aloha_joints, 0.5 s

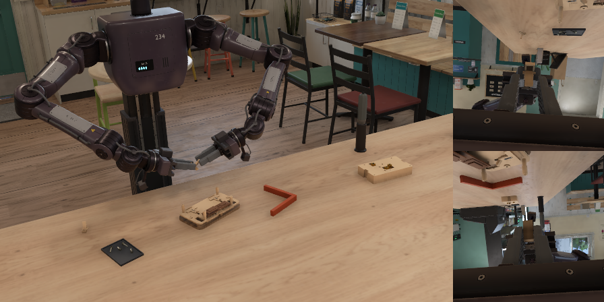R joints 65 50 -97 94 -15 34 50, 474 -12 914, 0 94 -34, -100 0 0, 13. L joints 58 52 -85 95 -25 35 44, 474 26 924, -1 -94 -34, 100 -1 0, 23. Torso joints 748. Base. Camera 1965 -524 1662, -84 36 -41, 42 91 -5
[1.010, 0.904, -1.483, 1.653, -0.443, 0.611, 0.771, 0.21, 1.133, 0.866, -1.696, 1.644, -0.265, 0.601, 0.867, 0.12, 0.748, 0.000, 0.000, 0.000]

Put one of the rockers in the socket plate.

[1.009, 0.898, -1.483, 1.650, -0.444, 0.607, 0.773, 0.00, 1.132, 0.866, -1.696, 1.644, -0.264, 0.602, 0.867, 0.00, 0.748, 0.000, 0.000, 0.000]
